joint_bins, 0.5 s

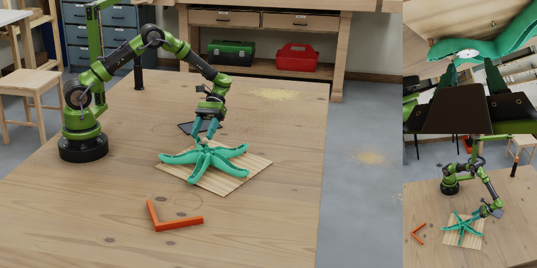R joints -35 52 -4 81 -69 109 -57, 398 96 68, -15 -80 -58, 94 -30 17, 52. Camera 788 -1380 809, -23 87 -44, 97 25 -1

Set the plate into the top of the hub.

130 133 129 127 129 123 132 127
